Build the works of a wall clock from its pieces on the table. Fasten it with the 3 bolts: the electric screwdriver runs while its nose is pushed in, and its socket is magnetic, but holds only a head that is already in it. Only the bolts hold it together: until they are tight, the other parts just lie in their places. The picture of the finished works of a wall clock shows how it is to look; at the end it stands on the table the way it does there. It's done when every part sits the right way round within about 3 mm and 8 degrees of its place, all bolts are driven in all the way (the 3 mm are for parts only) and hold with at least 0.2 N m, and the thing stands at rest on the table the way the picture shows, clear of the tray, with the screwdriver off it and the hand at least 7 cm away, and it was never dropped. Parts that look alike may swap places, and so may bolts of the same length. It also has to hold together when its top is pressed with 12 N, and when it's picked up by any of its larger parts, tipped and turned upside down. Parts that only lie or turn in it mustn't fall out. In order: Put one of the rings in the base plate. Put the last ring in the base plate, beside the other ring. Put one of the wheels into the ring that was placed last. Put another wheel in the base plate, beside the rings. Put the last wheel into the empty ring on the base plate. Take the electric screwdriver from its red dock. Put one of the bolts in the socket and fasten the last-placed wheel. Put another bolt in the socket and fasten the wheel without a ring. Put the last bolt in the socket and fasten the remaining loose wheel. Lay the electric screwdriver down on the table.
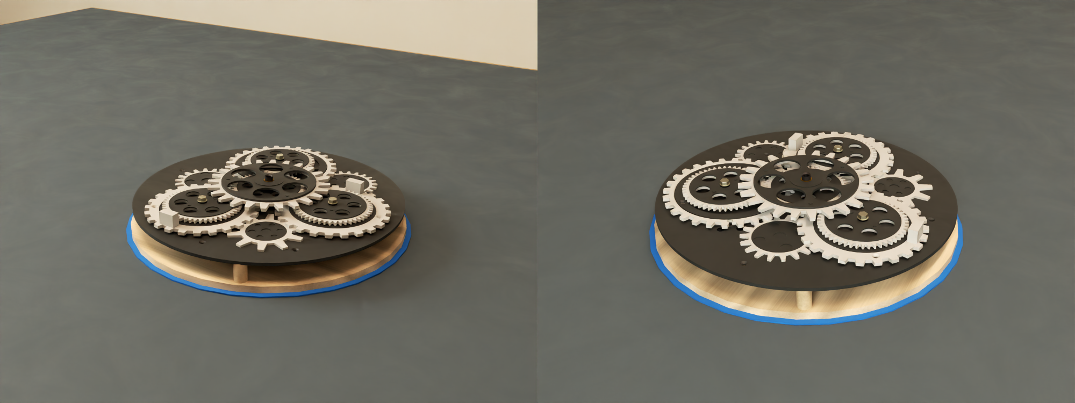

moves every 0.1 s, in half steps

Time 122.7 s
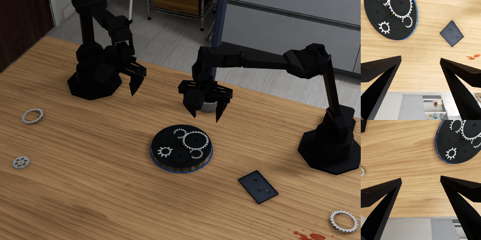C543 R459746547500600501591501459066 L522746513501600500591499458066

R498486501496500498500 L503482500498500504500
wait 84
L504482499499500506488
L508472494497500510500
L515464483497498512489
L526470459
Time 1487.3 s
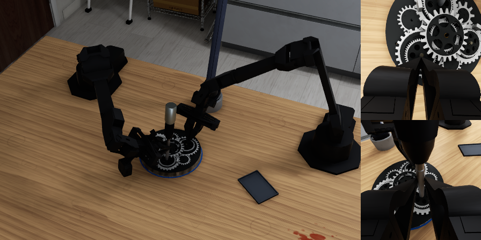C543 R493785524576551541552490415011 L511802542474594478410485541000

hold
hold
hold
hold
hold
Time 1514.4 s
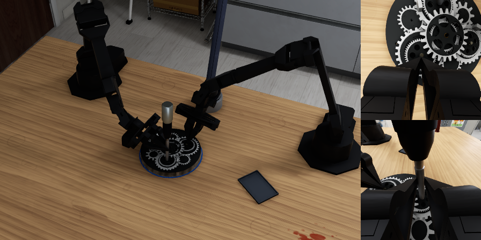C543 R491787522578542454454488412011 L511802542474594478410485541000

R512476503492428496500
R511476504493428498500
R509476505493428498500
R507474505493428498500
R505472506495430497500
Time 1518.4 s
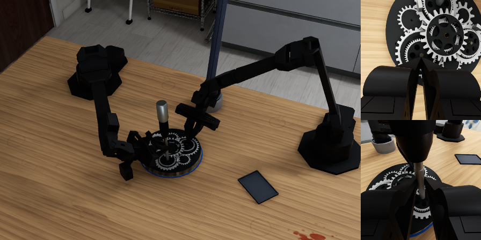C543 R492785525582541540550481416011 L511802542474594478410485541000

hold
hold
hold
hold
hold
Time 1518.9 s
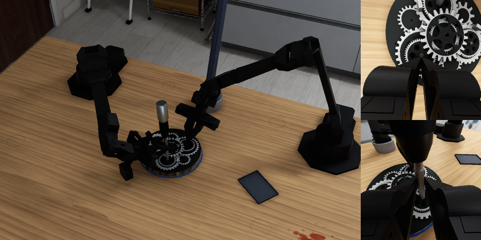C543 R492785525582540540550481416011 L511802542474594478410485541000

hold
hold
hold
hold
hold
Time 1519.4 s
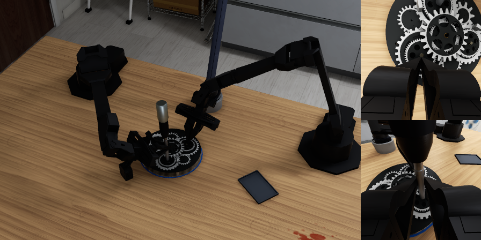C543 R492785525582540540550481415011 L511802542474594478410485541000

hold
hold
hold
hold
hold
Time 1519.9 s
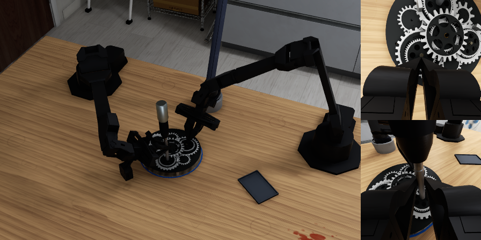C543 R492785525582540540550481415011 L511802542474594478410485541000

hold
hold
R503478500499500498519
R503488500
R504494499
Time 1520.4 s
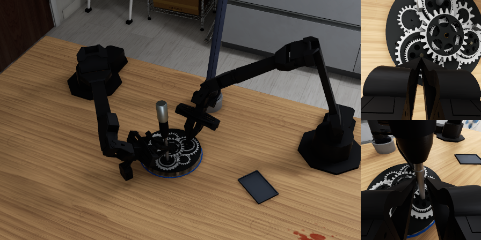C543 R492785525582540540550482415021 L511802542474594478410485541000

hold
R503488500496502498500
R502468499493506498500
R502454496492518496500
R501444492491536495500
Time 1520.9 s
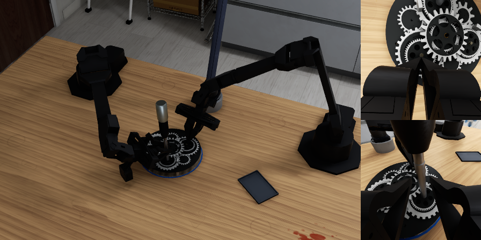C543 R492788525583540539548484414030 L511802542474594478410485541000

R500434487488554494500
R499438486489568496500
R497446487492574496500
R496452488495578494500
R493456491497580493500
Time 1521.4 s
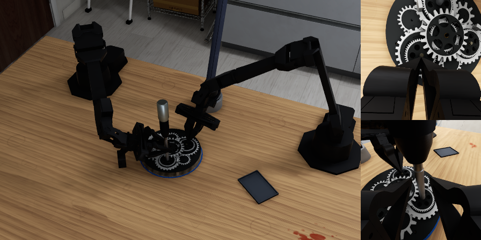C543 R492785523592540501508483402030 L511802542474594478410485541000

R491460492498580491500
R491462492501578492500
R491466495501578492500
R492468496503576490500
R492468499503570490500
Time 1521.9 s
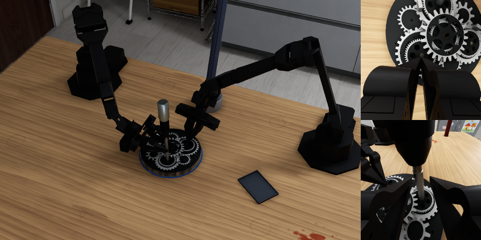C543 R491786522581537456457487411030 L511802542474594478410485541000

R491470502504562492496
R491468502502548493500
R493466503501534494474
hold
hold
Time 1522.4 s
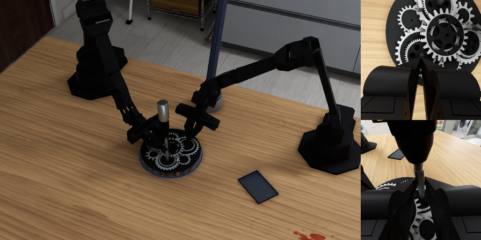C543 R489787522565539434431492428011 L511802542474594478410485541000

hold
hold
hold
R500464497493500495500
R502472493496496495500
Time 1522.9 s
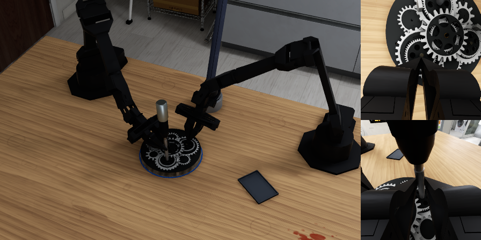C543 R489788522564539434431492428011 L511802542474594478410485541000

R504478489496490495500
R507478487495478494500
R509476485492466493500
R510476487491452495500
R511476488491442495500
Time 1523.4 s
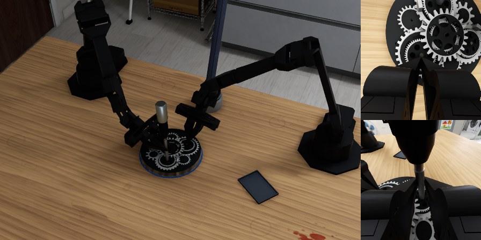C543 R490787521574538444442493419011 L511802542474594478410485541000

R509474493490434497500
R509474495490432497500
R506474498490430497500
R503472498492430496500
R502472499493430498500
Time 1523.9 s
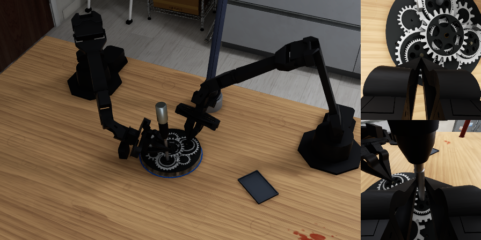C543 R492786522592536481484490402011 L511802542474594478410485541000

R502470499493430498500
R500470500492430496500
R500468500492432496500
R498468501492434496500
R498468501492442496500
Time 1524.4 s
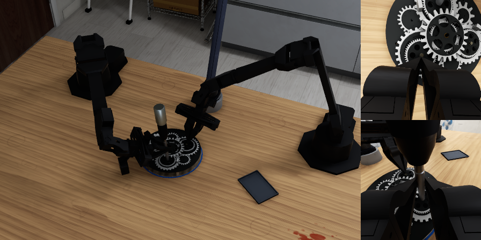C543 R493785523590535525531488406011 L511802542474594478410485541000

R498470501493454498500
R497470500495470497500
hold
hold
hold
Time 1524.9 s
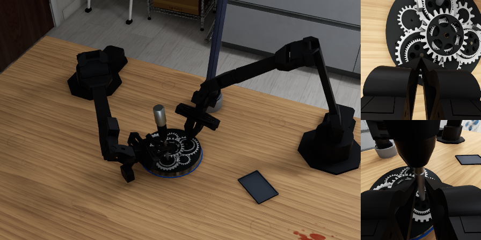C543 R493785524583536543550486415011 L511802542474594478410485541000

R495472494496500498500
hold
hold
hold
hold
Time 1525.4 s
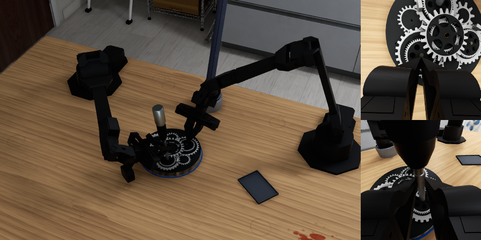C543 R493785525582536544551486415011 L511802542474594478410485541000

hold
hold
hold
R495472491
hold
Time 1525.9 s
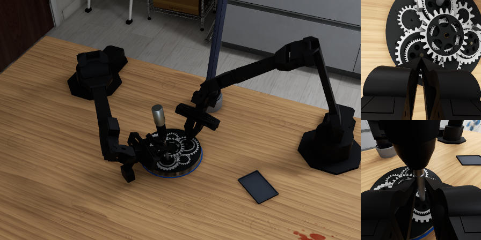C543 R493785525582536544551486415011 L511802542474594478410485541000

hold
hold
hold
hold
hold
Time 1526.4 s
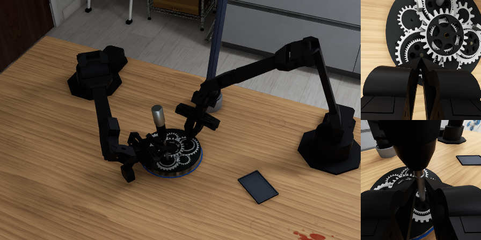C543 R493785525582536544551486415011 L511802542474594478410485541000

hold
hold
hold
hold
hold
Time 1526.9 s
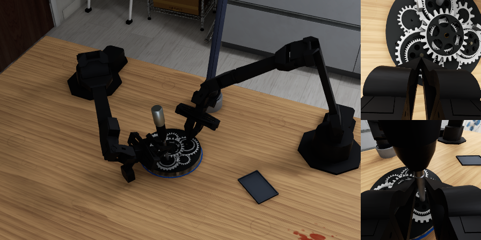C543 R493785525582536544551486415011 L511802542474594478410485541000

hold
hold
hold
hold
hold
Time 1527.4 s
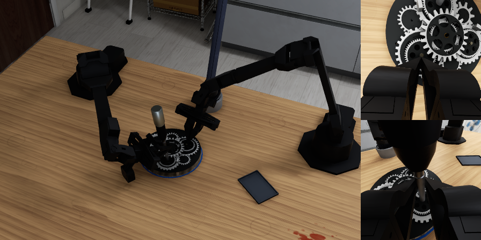C543 R493785525582535544551486415011 L511802542474594478410485541000

hold
hold
hold
hold
hold
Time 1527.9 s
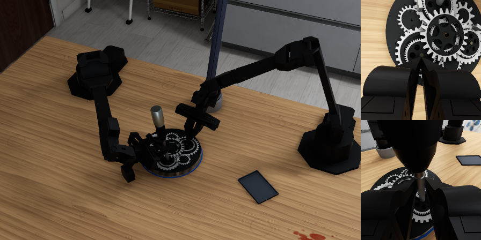C543 R493785525583535544551486415011 L511802542474594478410485541000

hold
hold
hold
hold
hold
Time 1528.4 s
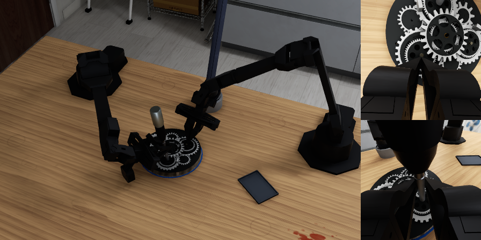C543 R493785525583535544551486415011 L511802542474594478410485541000

hold
hold
hold
hold
hold
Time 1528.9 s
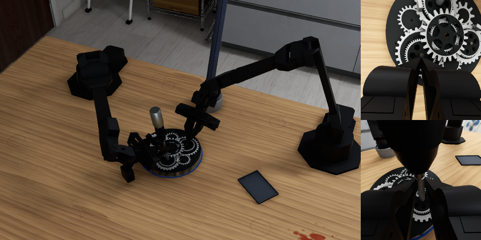C543 R493785524583535544551486415011 L511802542474594478410485541000

hold
hold
R496474495496502498519
R501478494
R505488496499500498500
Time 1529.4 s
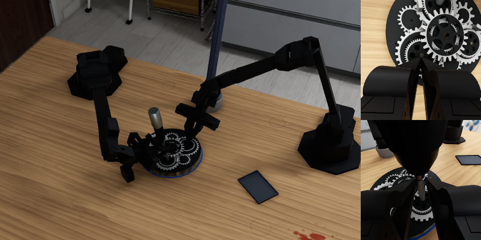C543 R493785524583535544551486415020 L511802542474594478410485541000

R509492498
hold
R507478499496502498500
R505458496492508496500
R502448493493522495500
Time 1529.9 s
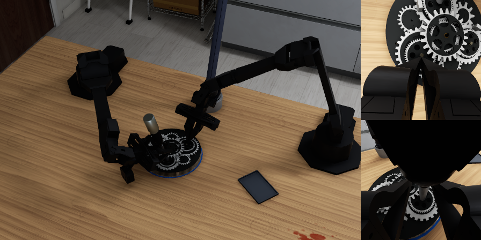C543 R493787524583535543550488414030 L511802542474594478410485541000

R500440490493538495500
R495434484493556495500
R491438482496568495500
R491444482499576496500
R492448486500578497500
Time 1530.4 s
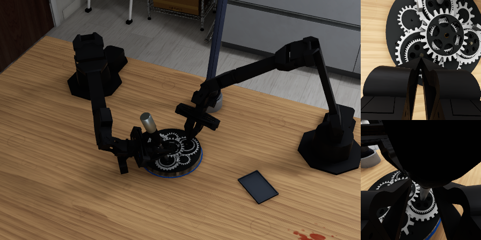C543 R492785522593534514517492402030 L511802542474594478410485541000

R494454489503578498500
R494456492503578498500
R495460494503578498500
R493464495504580499500
R493466498506576498500
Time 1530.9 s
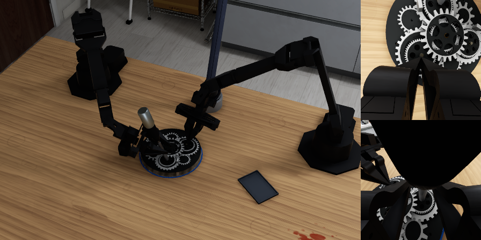C543 R491785520587535467465498406030 L511802542474594478410485541000

R491468502506574498482
R491470505506560498500
R492470506504544499475
R498466507502526496500
R499464506498514497500
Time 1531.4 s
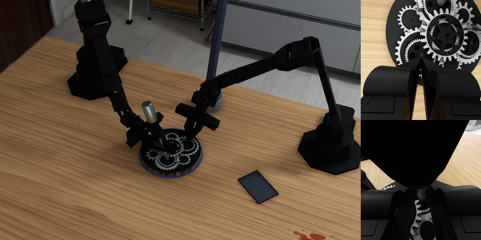C543 R489787521569540439433504426011 L511802542474594478410485541000

hold
hold
hold
R500462500
R500468497495496497500
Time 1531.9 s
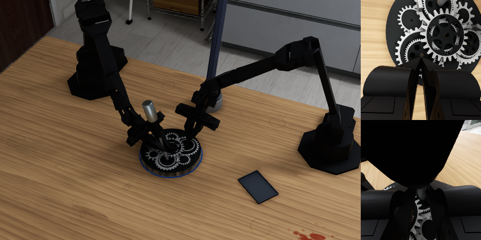C543 R489787521567540438430505428011 L511802542474594478410485541000

R502478493496492498500
R506480488495478497500
R510478484493464495500
R513478487491450495500
R515478490490440497500
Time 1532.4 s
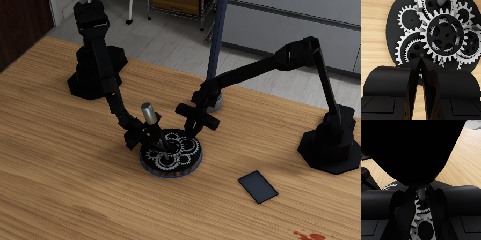C543 R489786520576539449442505418011 L511802542474594478410485541000

R513478494490432497500
R513480497490430497500
R510478500490428497500
R508478501492428499500
R507478502492430499500
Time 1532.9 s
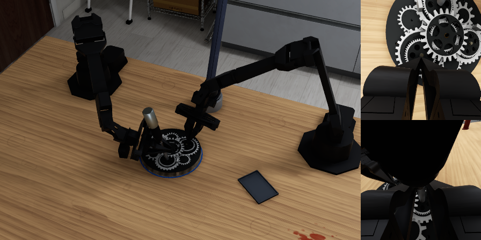C543 R492785520591537483480502402011 L511802542474594478410485541000

R505476503492430499500
R504476505490430497500
R502474503492430496500
R501474504493434498500
R498476504493440498500
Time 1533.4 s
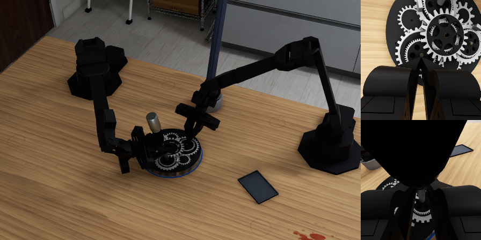C543 R494785523588537530532500405011 L511802542474594478410485541000

R497476502490454497500
R497478500493470498500
R498478497493484498500
hold
hold
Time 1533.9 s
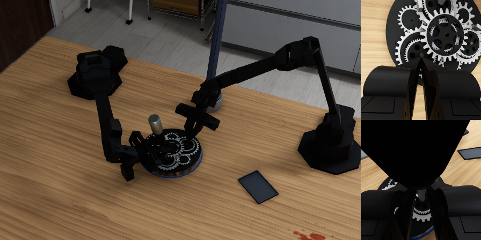C543 R494784524580538547552499414011 L511802542474594478410485541000

hold
hold
hold
hold
hold
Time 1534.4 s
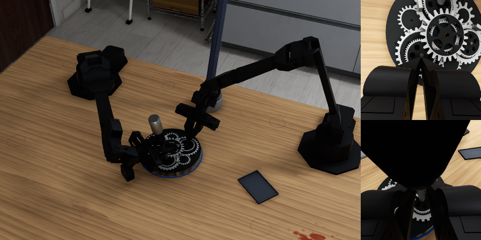C543 R494785524579538548552499415011 L511802542474594478410485541000

hold
hold
hold
hold
hold
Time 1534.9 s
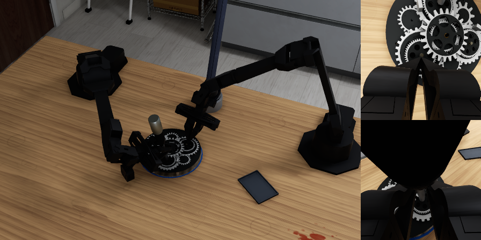C543 R494785524579538548552499415011 L511802542474594478410485541000

hold
hold
hold
hold
hold
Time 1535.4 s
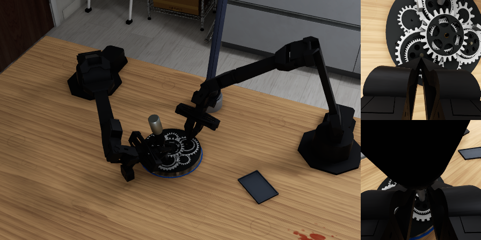C543 R494785524579538548552498415011 L511802542474594478410485541000

hold
hold
hold
hold
hold
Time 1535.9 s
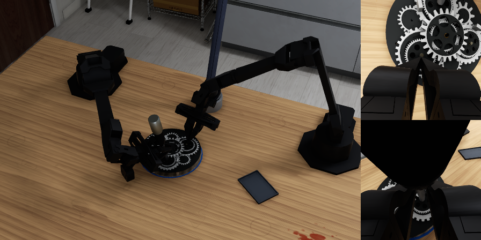C543 R494785524579538548552498415011 L511802542474594478410485541000

hold
hold
hold
hold
hold
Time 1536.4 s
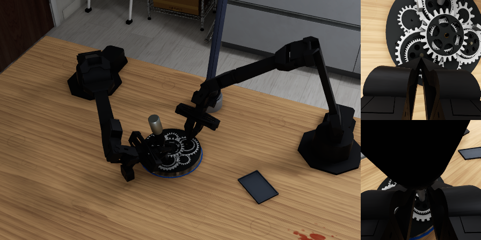C543 R494785524579538548552498415011 L511802542474594478410485541000

hold
hold
hold
hold
hold
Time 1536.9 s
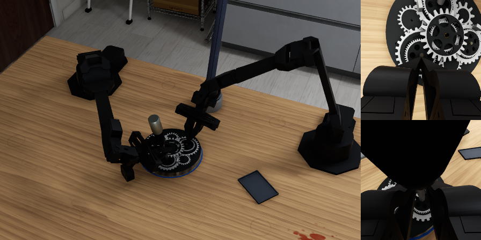C543 R494785524579538548552498415011 L511802542474594478410485541000

hold
hold
hold
hold
hold
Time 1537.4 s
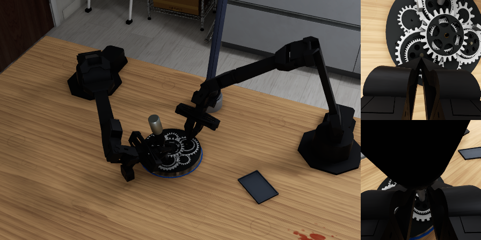C543 R494785524579538548552499415011 L511802542474594478410485541000

hold
hold
hold
hold
hold
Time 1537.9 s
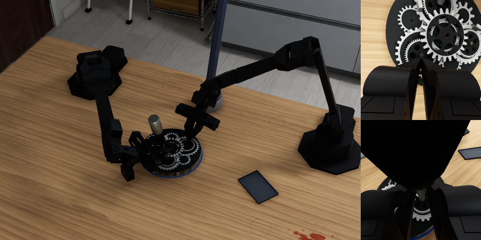C543 R494785524579538548552498415011 L511802542474594478410485541000

hold
hold
hold
R495474494
R494466492
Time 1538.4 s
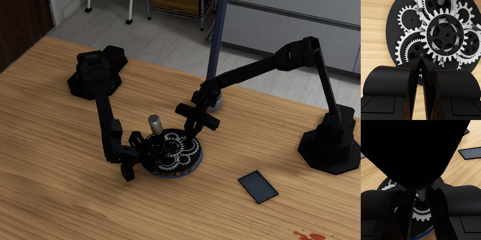C543 R494785524579538548552498415011 L511802542474594478410485541000

R494460492
R493454491
R493450491
R491448489
R493448491
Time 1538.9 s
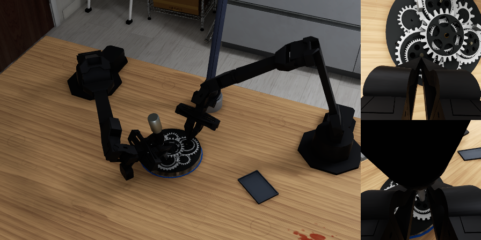C543 R493782523579538548552500415011 L511802542474594478410485541000

R495452494
hold
R500458497
hold
hold
